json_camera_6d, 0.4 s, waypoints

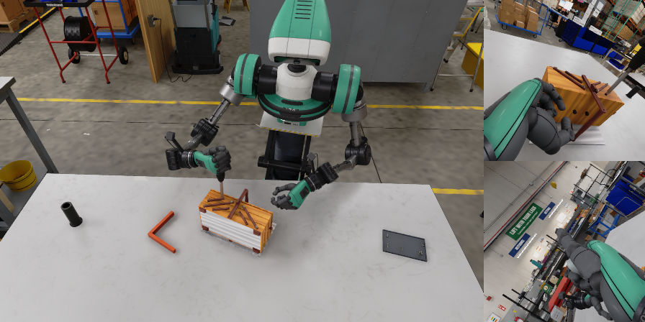R -23 -43 1037, 90 -43 12, 36 55 -75, 0, tips 67 95 79, 21 33 70, 5 30 61, -11 28 57, -27 36 68. L 109 132 1184, -85 18 49, 28 -63 73, 4, tips 18 -33 107, 18 -61 108, 6 -43 74, -10 -40 66, -21 -38 59. Base. Camera 1053, -1 -73 -69
{"right": {"position": [-0.023, -0.043, 1.037], "rotation": [-0.256, -0.717, -0.648, 0.361, 0.551, -0.752], "gripper": 0.000, "thumb": [0.067, 0.095, 0.079], "index": [0.021, 0.033, 0.070], "middle": [0.005, 0.030, 0.061], "ring": [-0.011, 0.028, 0.057], "little": [-0.027, 0.036, 0.068]}, "left": {"position": [0.109, 0.132, 1.184], "rotation": [-0.437, -0.758, -0.484, 0.285, -0.627, 0.725], "gripper": 0.004, "thumb": [0.018, -0.033, 0.107], "index": [0.018, -0.061, 0.108], "middle": [0.006, -0.043, 0.074], "ring": [-0.010, -0.040, 0.066], "little": [-0.021, -0.038, 0.059]}, "base": [0.000, 0.000, 0.000]}

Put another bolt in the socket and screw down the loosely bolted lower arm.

{"right": {"position": [-0.022, -0.038, 1.041], "rotation": [-0.254, -0.716, -0.650, 0.361, 0.553, -0.751], "gripper": 0.000, "thumb": [0.064, 0.096, 0.080], "index": [0.021, 0.034, 0.064], "middle": [0.005, 0.033, 0.057], "ring": [-0.011, 0.030, 0.053], "little": [-0.027, 0.037, 0.065]}, "left": {"position": [0.109, 0.132, 1.184], "rotation": [-0.437, -0.758, -0.484, 0.285, -0.627, 0.725], "gripper": 0.004, "thumb": [0.018, -0.033, 0.107], "index": [0.019, -0.061, 0.108], "middle": [0.006, -0.043, 0.075], "ring": [-0.010, -0.040, 0.065], "little": [-0.021, -0.039, 0.059]}, "base": [0.000, 0.000, 0.000]}
